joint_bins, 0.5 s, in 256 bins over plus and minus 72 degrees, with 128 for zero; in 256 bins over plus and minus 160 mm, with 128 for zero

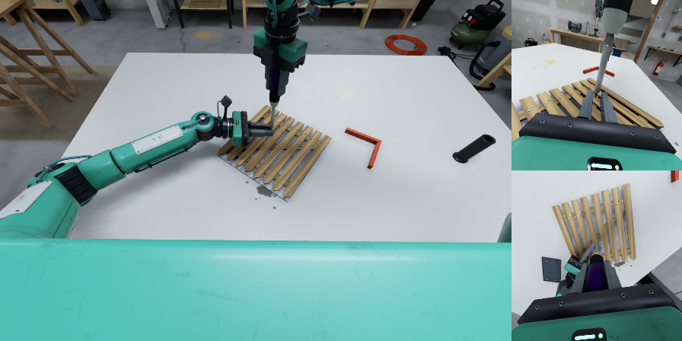R joints 123 18 -120 95 -59 71 104, 581 -47 266, 0 0 -100, -64 -76 0, 29. L joints 49 34 -70 95 -48 30 -78, 579 -39 105, 9 -98 -16, -100 -9 0, 15. Torso joints 585. Base. Camera 124 1 601, 52 0 -86, 1 -100 0

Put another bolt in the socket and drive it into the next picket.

128 128 128 127 128 128 127 0 130 133 127 131 127 130 130 35 128 128 128 128
